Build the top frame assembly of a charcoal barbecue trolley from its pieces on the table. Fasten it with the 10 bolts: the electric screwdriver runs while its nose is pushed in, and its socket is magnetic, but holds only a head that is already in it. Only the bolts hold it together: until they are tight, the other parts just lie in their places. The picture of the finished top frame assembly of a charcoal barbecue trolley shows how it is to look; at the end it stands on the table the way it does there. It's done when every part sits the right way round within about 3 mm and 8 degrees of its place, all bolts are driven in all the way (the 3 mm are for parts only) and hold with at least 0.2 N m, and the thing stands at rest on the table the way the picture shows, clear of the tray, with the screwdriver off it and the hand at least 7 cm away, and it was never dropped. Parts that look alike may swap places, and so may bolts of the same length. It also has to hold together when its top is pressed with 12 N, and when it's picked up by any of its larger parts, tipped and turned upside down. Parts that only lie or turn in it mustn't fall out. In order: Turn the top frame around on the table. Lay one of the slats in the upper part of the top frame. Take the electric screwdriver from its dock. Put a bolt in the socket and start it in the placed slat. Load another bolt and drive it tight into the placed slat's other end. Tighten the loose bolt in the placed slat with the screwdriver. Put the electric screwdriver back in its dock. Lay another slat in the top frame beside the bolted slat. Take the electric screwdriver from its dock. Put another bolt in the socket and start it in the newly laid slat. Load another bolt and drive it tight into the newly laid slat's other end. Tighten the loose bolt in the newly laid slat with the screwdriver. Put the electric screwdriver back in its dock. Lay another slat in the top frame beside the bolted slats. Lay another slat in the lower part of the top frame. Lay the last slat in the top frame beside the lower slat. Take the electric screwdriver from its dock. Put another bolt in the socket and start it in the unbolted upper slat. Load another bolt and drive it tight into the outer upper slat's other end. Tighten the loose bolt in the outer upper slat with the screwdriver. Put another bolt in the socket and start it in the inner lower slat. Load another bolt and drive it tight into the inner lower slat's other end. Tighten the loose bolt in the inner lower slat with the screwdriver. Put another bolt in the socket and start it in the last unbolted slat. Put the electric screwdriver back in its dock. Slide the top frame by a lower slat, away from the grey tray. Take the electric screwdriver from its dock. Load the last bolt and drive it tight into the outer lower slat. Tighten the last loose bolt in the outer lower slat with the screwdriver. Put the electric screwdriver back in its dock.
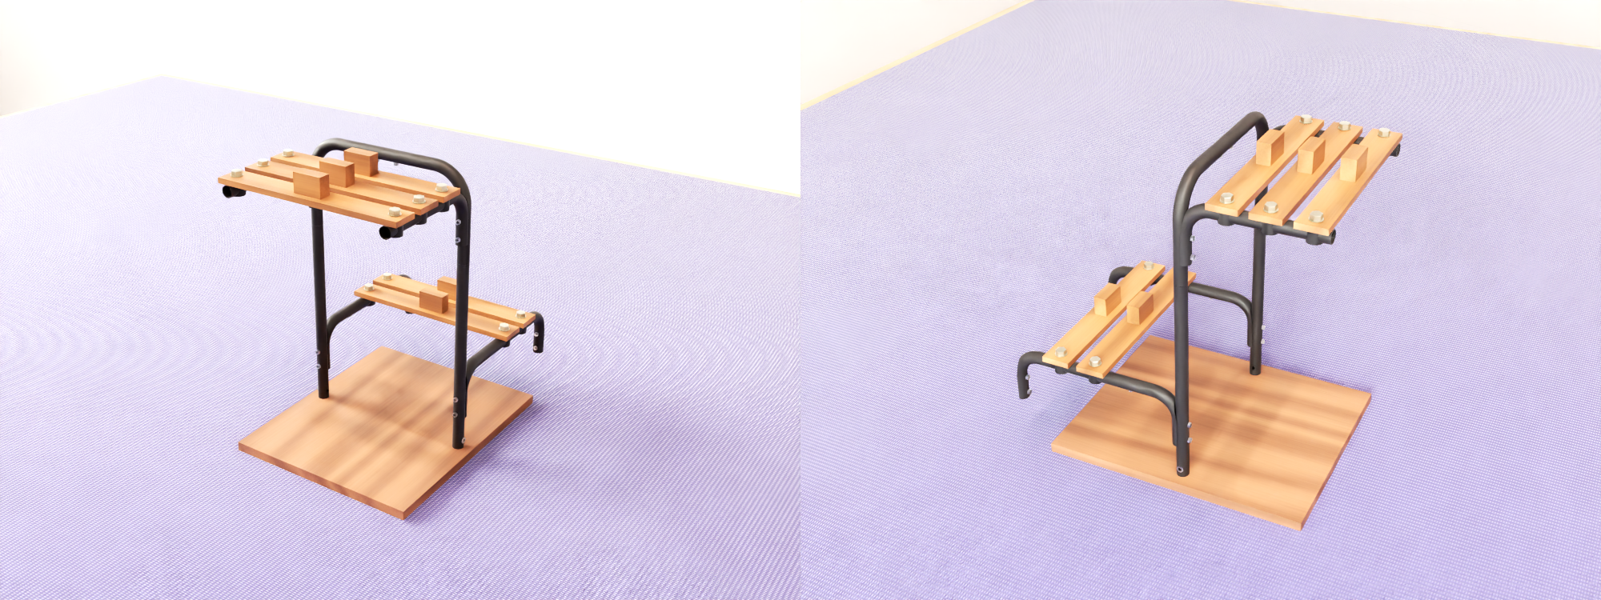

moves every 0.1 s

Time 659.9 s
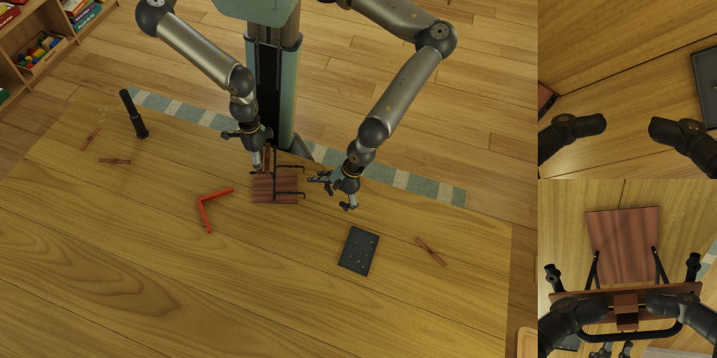C558 R496738420517599502503498600028t500476629i523600632m500521630r477601630e430645465 L556759392485598491562503422031t500525629i523397629m500476631r477398629e608651448

Rt500501501i500503497
Ri500503497
hold
hold
hold
hold
hold
Rt500499500
hold
hold
hold
Rt500499500
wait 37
R499495501
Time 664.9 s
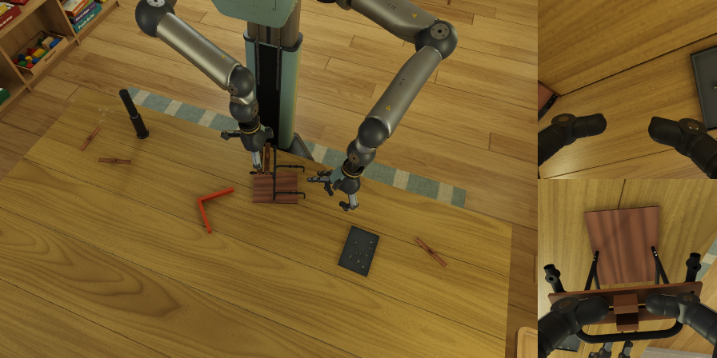C558 R496738420517599502503498600027t500476629i523601631m500521630r477602629e430645465 L556759392485598491562503422031t500525629i523397629m500476631r477398629e608651449

R499491501
R498485502
R494480504500500501500m500501500
R487478508
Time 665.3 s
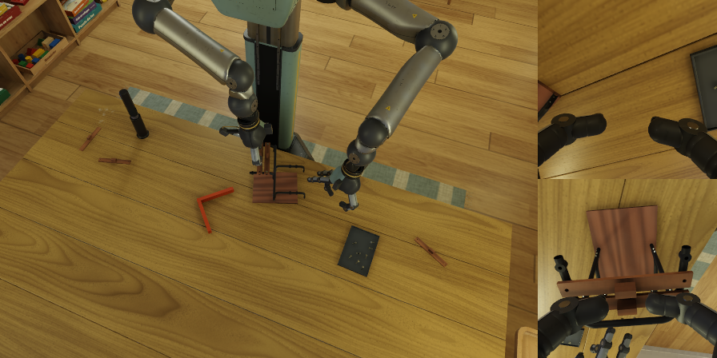C558 R495732420516599502503498600028t500476629i523601631m500522630r477602629e428642465 L556759392485598491562503422031t500525629i523397629m500476631r477398629e608651448

R478481513t500498500m500503500
R468486518500500501500m500502500e468483506
R461491521500500502500t500498500m500502500
R458493523500500502500t500497500m500502500e462487512
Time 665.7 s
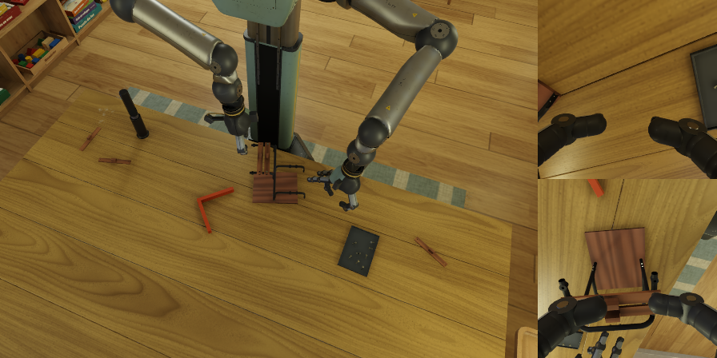C558 R482726426514599501503499600031t500475629i523601631m500524631r477602629e414635468 L555758392485598491562503422031t500525629i523397629m500476631r477398629e608651448

R456495525t500498500
R455495525500500502500t500496500m500503500
R457494524500500502500t500498500m500501500
R457495525501500502500t500496500m500504500e466489519
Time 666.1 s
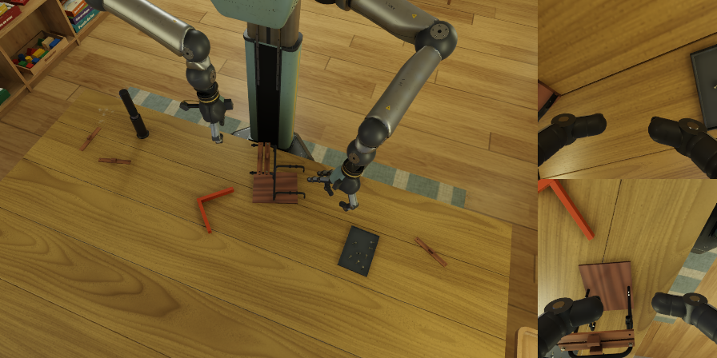C558 R463724436512599501503499600037t500472629i523601631m500526631r477602629e396632476 L555758392485598491562503422031t500525629i523397629m500476631r477398629e608652449

R458494525501500502500t500499500m500501500e470480521
R458494523500500502500t500496500m500504500
R458495523500500502500t500499501m500501500
R457495524500500502500t500496502m500504501
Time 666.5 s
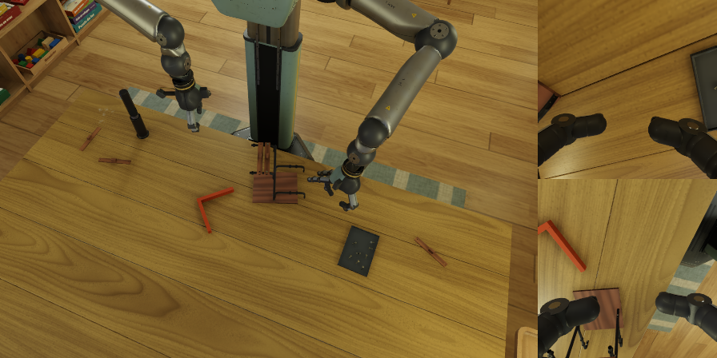C558 R445722446509600501503499600042t500469629i523601631m500529631r477602629e382626486 L556759392485598491562503422031t500525629i523397629m500476631r477398629e608651448

R456495525500500502500t500499500m500501500e471493530
R455496526500500502500t500496502m500504502
R456495526501500502500t500499499m500500499
R456495525501500502500t500496503m500504503
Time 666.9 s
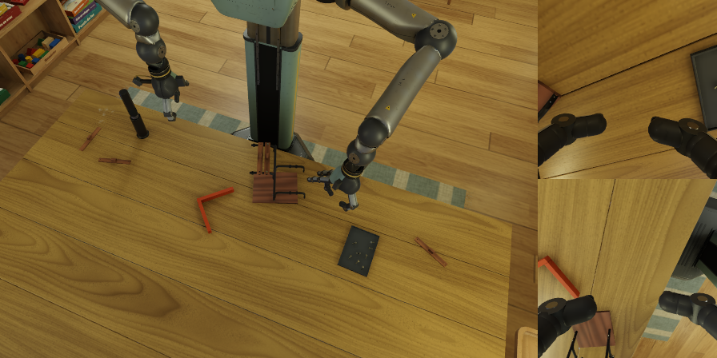C558 R426720456507600501503499600048t500467630i523601631m500532632r477602629e368624501 L555758392485598491562503422031t500525629i523397629m500476631r477398629e608652449

R457494523500500502500t500496503m500503503
R458493523500500502500t500495506m500506507e481493537
R457493525500500502500t500498502m500501502e484486539
R456493525500500502500t500496505m500503504
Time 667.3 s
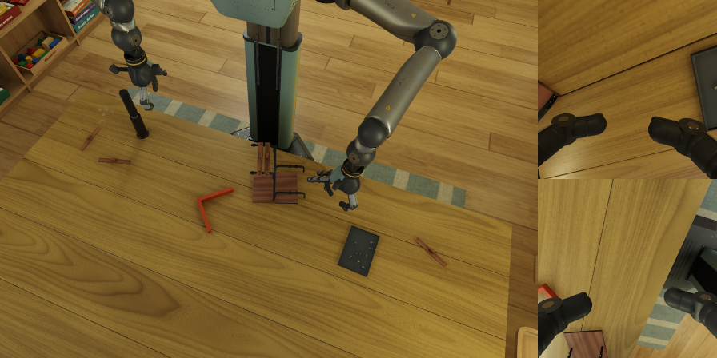C558 R410718465504600500503500600057t500462634i523601631m500537637r477602629e359621519 L555759392485598491562503422031t500525629i523397629m500476631r477398629e608651449

R456495525500500502500t500499502m500500501
R456496525500500502500t500496505m500504505
R458496523500500502500t500501500m500501501e491504537
R463496520500500502500t500498504m500504505
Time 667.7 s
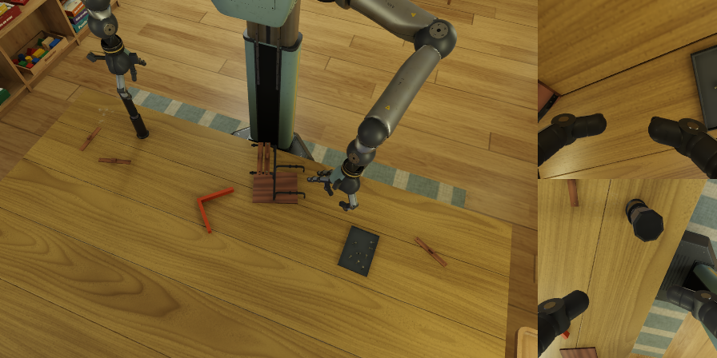C558 R389716476502600500503500600063t500459639i523601631m500540641r477602629e353623537 L555758392485598491562503422031t500525629i523397629m500476631r477398629e608651448

R469495517500500502500t500499501m500501502
R479496512t500496504m500503504
R488498507
R495499504m500501502
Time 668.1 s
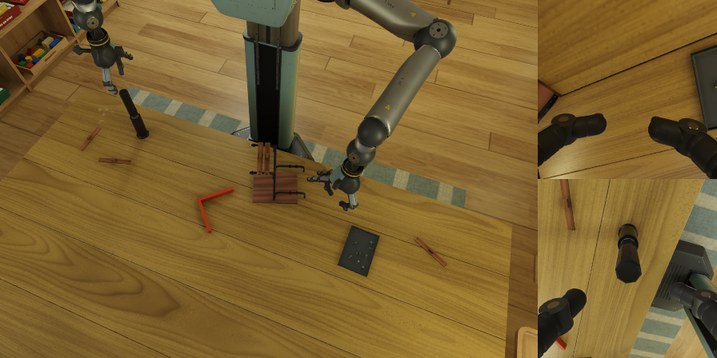C558 R379714481501600500503500600070t500455643i523601631m500543645r477602629e351625547 L555758392485598491562503422031t500525629i523397629m500476631r477398629e608651448

Rt500500501
R500500501500500501500
hold
hold
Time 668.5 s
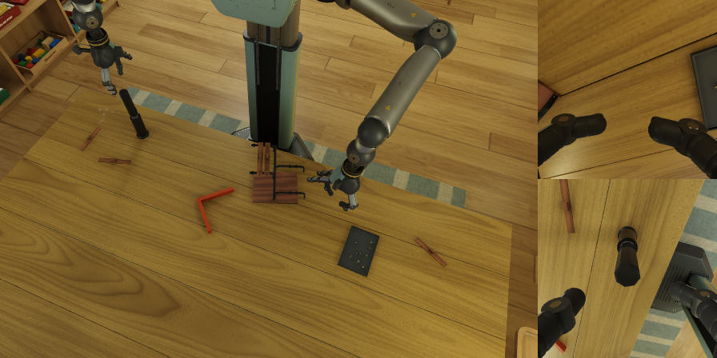C558 R378715481500600500503500600071t500455644i523601631m500543645r477602629e351625547 L555758392485598491562503422031t500525629i523397629m500476631r477398629e608651448

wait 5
Rt500498501m500502501
Rt500489503m500511502
Rt500480504m500519503
Rt500474500m500521501
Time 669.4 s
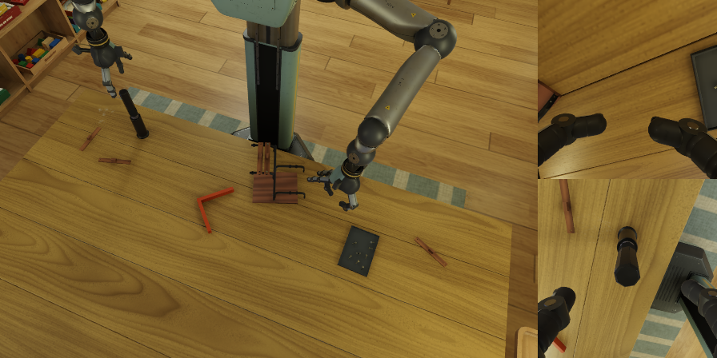C558 R378715481500600500503500600100t500441647i523601631m500558648r477602629e351625547 L555758392485598491562503422031t500525629i523397629m500476631r477398629e608651448

Rt500481499m500520499
hold
Rt500494499
Rt500496499
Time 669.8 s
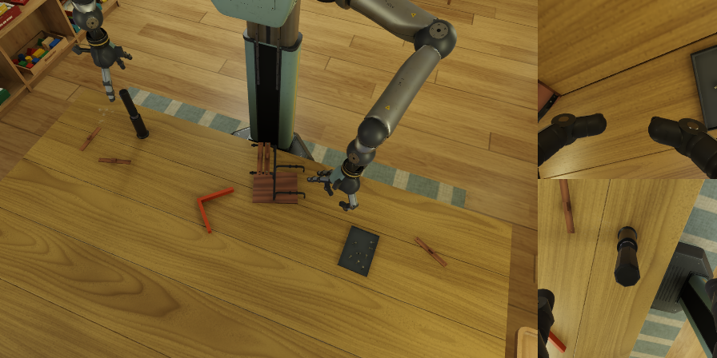C558 R378715481500600500503500600126t500426646i523601631m500574647r477602629e351625547 L555758392485598491562503422031t500525629i523397629m500476631r477398629e608651448

hold
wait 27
Rt500502500i500501499m500499500
R500500501t500503501m500495501r500500501
R501502501500499500500t500507502i500498501m500489503r500496504
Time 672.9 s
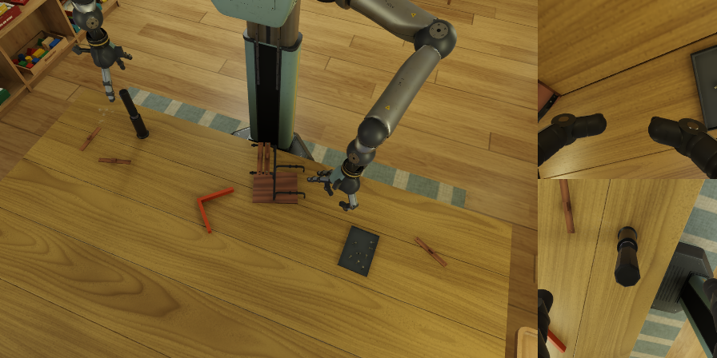C558 R378715481500600500503500600126t500426645i523601631m500571647r477603629e351625547 L555758392485598491562503422031t500525629i523397629m500476631r477398629e608651448

R501506501500498500500t500513504i500496503m500479505r500494505
R502509501500496500500t500518505i500495504m500474505r500492506
R502511501500495501500t500518503i500496503m500473502r500493505
R502513501499495501500t500516502i500496503m500477500r500493505
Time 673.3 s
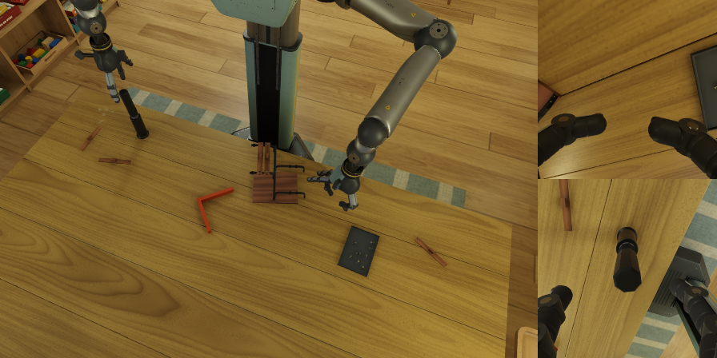C558 R379719481499600500497500600080t500444650i523591638m500541652r477594636e351626545 L555758392485598491562503422031t500525629i523397629m500476631r477398629e608651448

R502514501499495500500t500512500i500497502m500486498r500493504
R502514502499496500500t500513498i500498501m500486495r500493504
R502515502500497500500t500506495i500509493m500509495r500512491
R502516501t500504496i500512491m500510497r500515489
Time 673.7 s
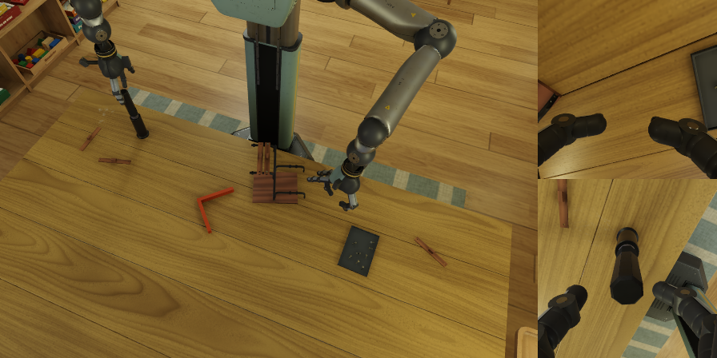C558 R380726481499600500491500600060t500456648i523590639m500533648r477595635e350629544 L555758392485598491562503422031t500525629i523397629m500476631r477398629e608651448

R501518500t500500496m500514498
R500519500t500500498m500506499e500503492
R500518501t500497499m500506500
R501518501t500500499i500506495m500499500
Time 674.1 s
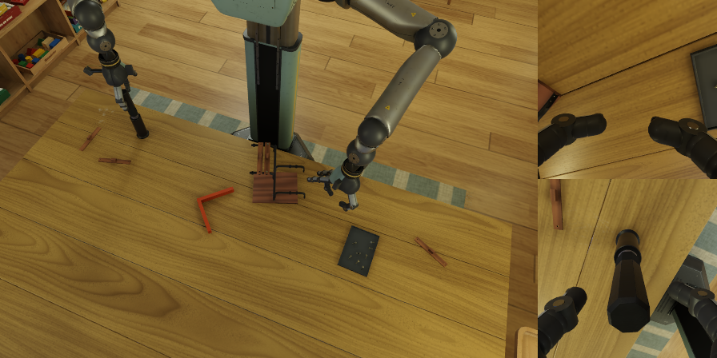C558 R380734481499600500491500600070t500455645i523598634m500543647r477602629e350631541 L555758392485598491562503422031t500525629i523397629m500476631r477398629e608651448

R501518501t500502500m500496500e499512495
R500518501t500507500i500502498m500489499r500497503
R499516501t500513499i500498502m500481497r500495504
R499515502499499501500t500519497i500494505m500474494r500494505e499513498
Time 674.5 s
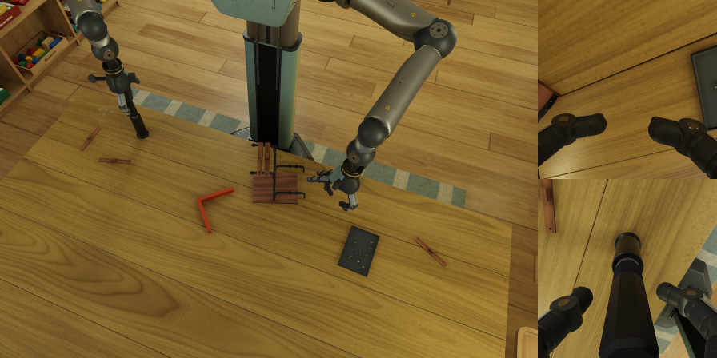C558 R380742481499600500491500600047t500463645i523599633m500528645r477599632e350635539 L555758392485598491562503422031t500525629i523397629m500476631r477398629e608651448

R500512502t500522495i500494505m500473492r500494505 Le499502499
R500511502t500518496i500492506m500482495r500494505
R500508501t500496502i500505495m500514505r500506495
R500508501t500495503i500506495m500517507
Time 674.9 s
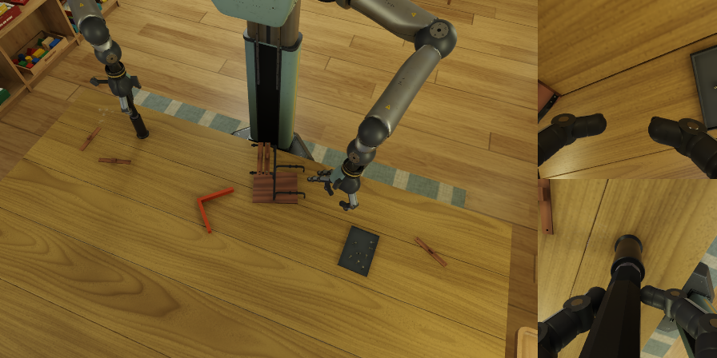C558 R380746481498600499491501600030t500473643i523595635m500521644r477598633e350639539 L556758392485598491562503422031t500525629i523397629m500476631r477398629e608651448

R500509502t500494503i500508494m500518506
R500503500i500505495m500505502
R500500501m500498499
Rt500501500i500503498
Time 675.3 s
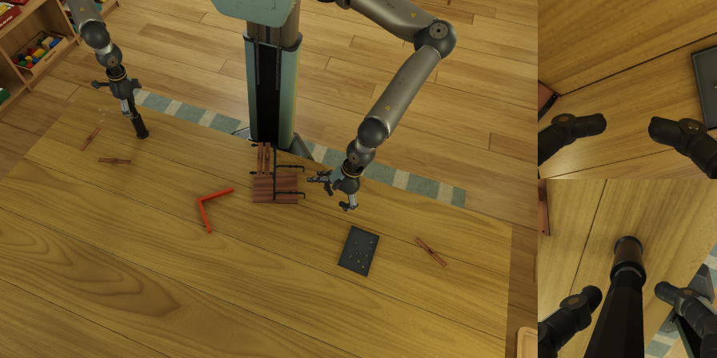C558 R380748481498600499491501600044t500469645i523599632m500531648r477602629e350640538 L555758392485598491562503422031t500525629i523397629m500476631r477398629e608651448

Ri500502498m500497499
Ri500503497
R500500501
hold
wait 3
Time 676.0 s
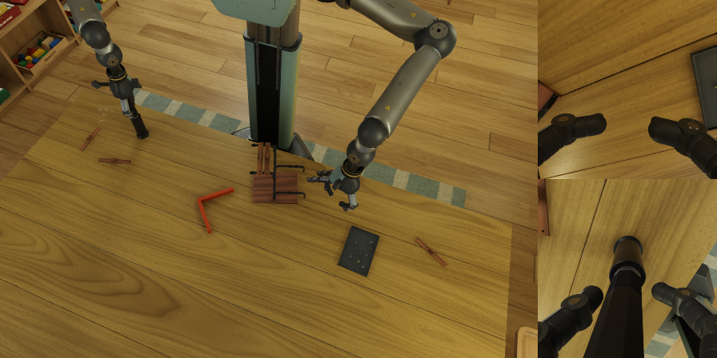C558 R380748481498600499491501600041t500470645i523603629m500528647r477602629e350640538 L555758392485598491562503422031t500525629i523397629m500476631r477398629e608651448

R500500501t500501499
R500502501
R500503501
R500503501
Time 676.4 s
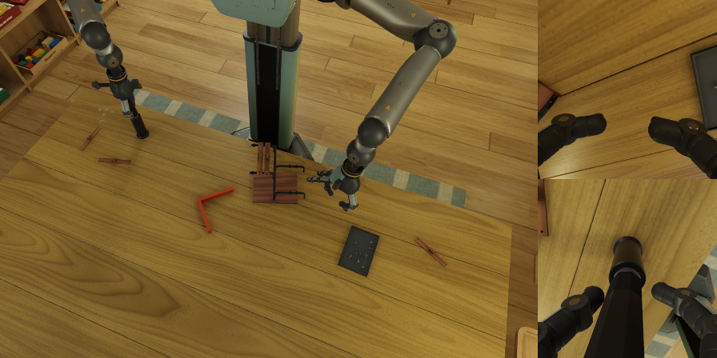C558 R380748481498600499491501600040t500471645i523603629m500528647r477602629e350641538 L555758392485598491562503422031t500525629i523397629m500476631r477398629e608651448

R500503501
R500504501t500499500
hold
hold
hold
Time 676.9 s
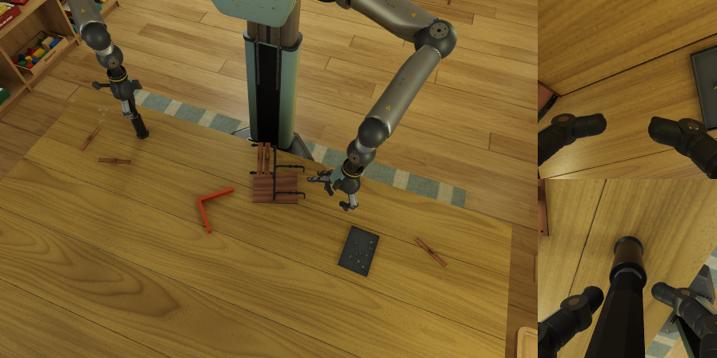C558 R380749481498600499491501600040t500470644i523603629m500528647r477602629e350641538 L556759392485598491562503422031t500525629i523397629m500476631r477398629e608651448

hold
hold
Re499512503
hold
hold
